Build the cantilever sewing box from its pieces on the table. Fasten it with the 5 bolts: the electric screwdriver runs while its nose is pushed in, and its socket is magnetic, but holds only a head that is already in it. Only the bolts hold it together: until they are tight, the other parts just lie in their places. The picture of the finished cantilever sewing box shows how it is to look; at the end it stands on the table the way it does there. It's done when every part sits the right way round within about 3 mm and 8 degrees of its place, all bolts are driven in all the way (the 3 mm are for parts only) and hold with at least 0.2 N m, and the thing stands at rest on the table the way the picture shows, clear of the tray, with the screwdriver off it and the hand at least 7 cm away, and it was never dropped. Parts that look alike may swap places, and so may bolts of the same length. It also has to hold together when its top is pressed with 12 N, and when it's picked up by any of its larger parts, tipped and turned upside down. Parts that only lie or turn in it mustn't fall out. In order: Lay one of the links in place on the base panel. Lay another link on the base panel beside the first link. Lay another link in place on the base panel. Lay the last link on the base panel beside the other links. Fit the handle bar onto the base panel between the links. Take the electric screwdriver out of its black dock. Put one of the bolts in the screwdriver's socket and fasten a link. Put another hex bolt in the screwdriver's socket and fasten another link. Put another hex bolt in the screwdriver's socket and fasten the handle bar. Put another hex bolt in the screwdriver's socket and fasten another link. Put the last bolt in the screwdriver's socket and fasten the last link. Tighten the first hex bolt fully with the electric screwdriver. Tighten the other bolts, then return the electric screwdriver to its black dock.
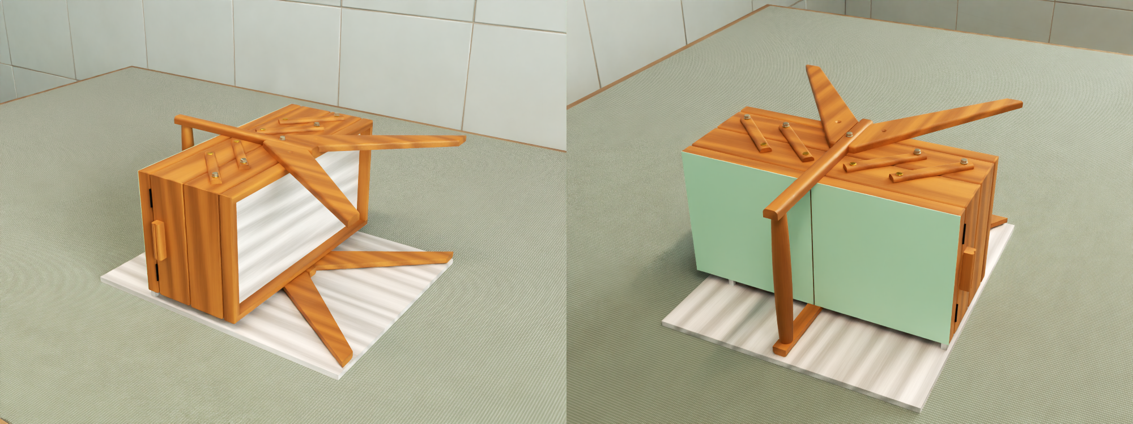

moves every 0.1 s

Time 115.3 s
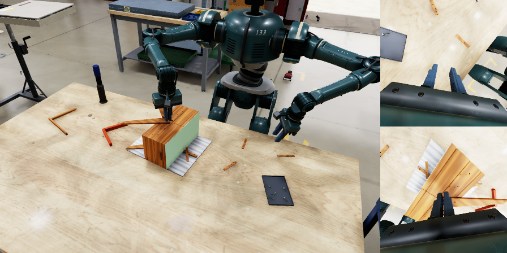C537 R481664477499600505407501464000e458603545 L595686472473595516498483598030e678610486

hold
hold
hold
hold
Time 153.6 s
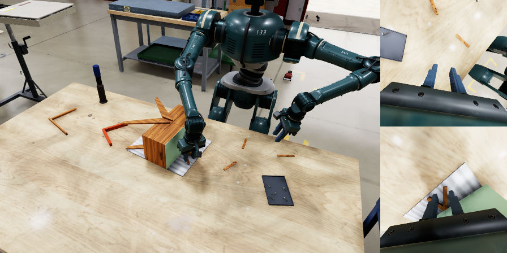C537 R501706461492598516411500454027e494627521 L595686472473595516498483598030e678610486

hold
hold
hold
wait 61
R499501501500501500496
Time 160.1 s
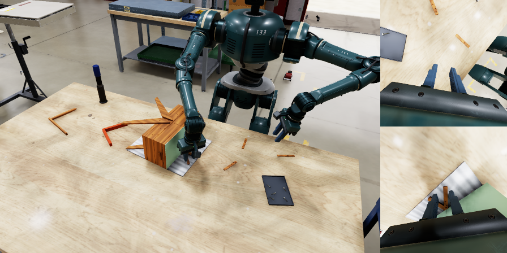C537 R501706461493598518410501456027e495627521 L595686472473595516498483598030e678610486

R497504502499503500500
R496508503499505500500
R496510503500505500500
R498510503500504500500
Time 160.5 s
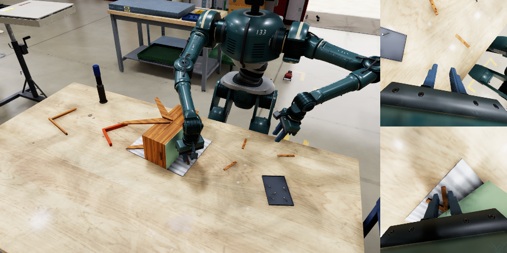C537 R499709462494598517407501462023e494629522 L595686472473595516498483598030e678610486

R499508501
R498506500
R500503500
hold
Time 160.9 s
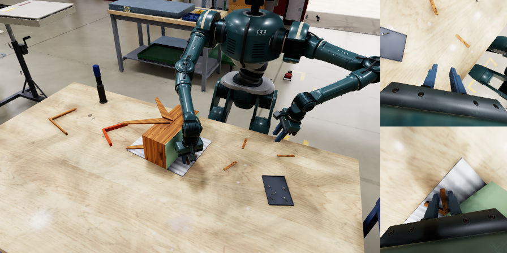C537 R499711462494598517407501464023e495630522 L595686472473595516498483598030e678610486

hold
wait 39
R500500500500500500497
hold
hold
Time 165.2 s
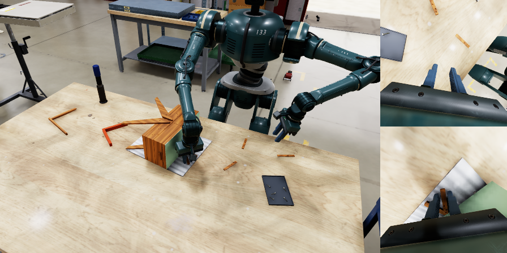C537 R499711462494598517407501464020e495630522 L595686472473595516498483598030e678610486

R500500500500500500497
hold
R500500500500500500497
hold
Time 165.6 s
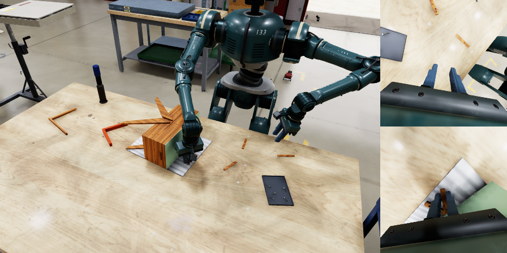C537 R499711462494598517407501464014e495630522 L595686472473595516498483598030e678610486

R500500500500500500497
hold
R500500500500500501497
hold
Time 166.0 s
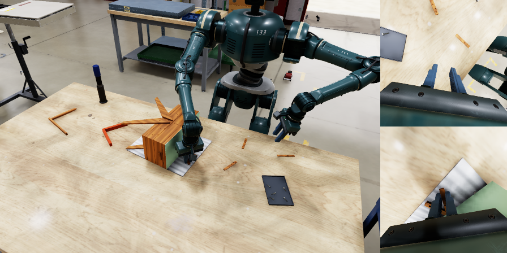C537 R499711462493598517407500464010e495630522 L595686472473595516498483598030e678610486

hold
R499500500
R499500498
R500499496500500500496
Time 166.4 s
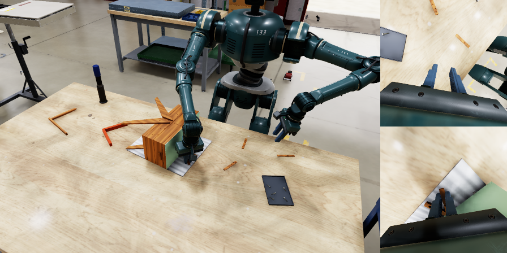C537 R499711461493598517407500464010e496630521 L595686472473595516498483598030e678610486

R502499494500498500508
R504499493500496500508
R504500494499494499500
R504500495498492498500
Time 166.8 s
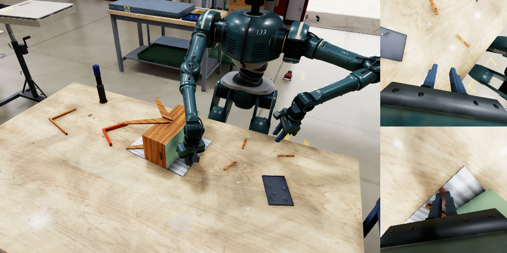C537 R500711459493599516410501457010e501631520 L595686472473595516498483598030e678610486

R504500497496491498500
R504500498495491498500
R503501499495493497500
R503501500496495497500
